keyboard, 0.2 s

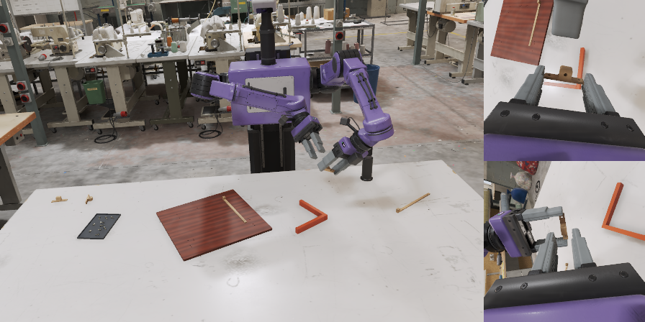R 208 585 1257, 24 50 -83, -65 72 24, 26. L 239 617 1198, -63 73 26, 75 48 46, 61. Base. Camera 1562, -3 43 90, 100 7 0

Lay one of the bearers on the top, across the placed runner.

R> d3 f6 s10 L> a2 s1 x10
